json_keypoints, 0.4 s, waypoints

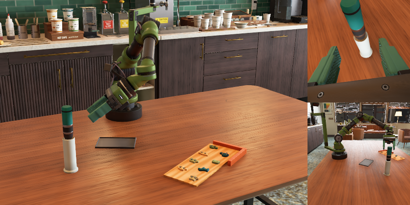R 107 -518 192, -70 -42 -58, -49 87 -5, 66. Camera 664 -1599 605, -29 91 -30, 95 31 0
{"arm": {"points": [190.6, -467.2, 260.8, 127.7, -555.4, 193.7, 85.8, -480.9, 189.7]}}

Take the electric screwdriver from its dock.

{"arm": {"points": [174.7, -476.7, 259.0, 107.8, -564.6, 195.5, 65.1, -490.3, 195.4]}}
